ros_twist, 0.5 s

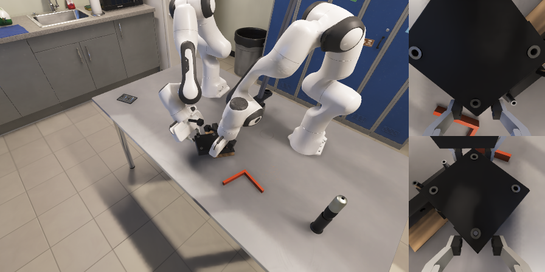R 510 -22 90, -13 63 -77, 98 21 1, 41. L 474 119 97, 5 -19 -98, -97 -22 0, 40. Camera 1023 556 841, -51 -51 -69, -72 69 2

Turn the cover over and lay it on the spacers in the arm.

right_twist: {linear: {x: -0.089, y: 0.025, z: 0.000}, angular: {x: -0.01, y: 0.01, z: -0.02}}
right_gripper: {position: 0.038}
left_twist: {linear: {x: -0.088, y: 0.025, z: 0.000}, angular: {x: 0.00, y: 0.01, z: -0.01}}
left_gripper: {position: 0.036}
